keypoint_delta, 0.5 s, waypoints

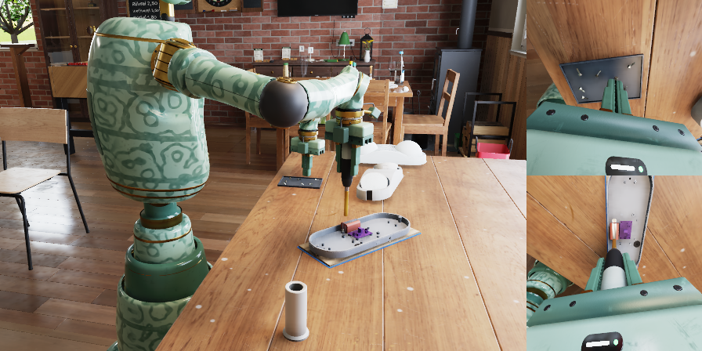R 205 353 1078, 1 100 0, 72 -1 -69, 30. L 144 503 1507, -2 100 -4, 83 0 -56, 2. Base. Camera 542, -1 32 95, 100 2 0

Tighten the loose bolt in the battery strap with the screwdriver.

R495504496520500479476500521 L500500500496500503503500499 B500500500
